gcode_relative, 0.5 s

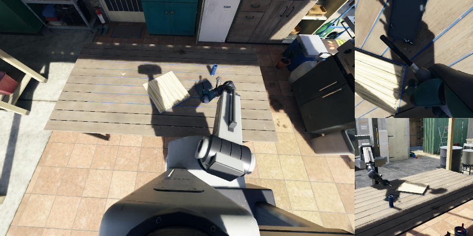R 494 41 110, -7 99 -12, 12 -11 -99, 0, tips 35 65 102, 18 32 74, 5 29 74, -8 26 68, -20 27 68. Base. Camera 10 172 884, 36 1 -93, 3 -100 0

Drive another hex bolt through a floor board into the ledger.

G91 G1 X40.2 Y25.5 Z28.4 A6.0 B11.2 C-15.5 S0.0
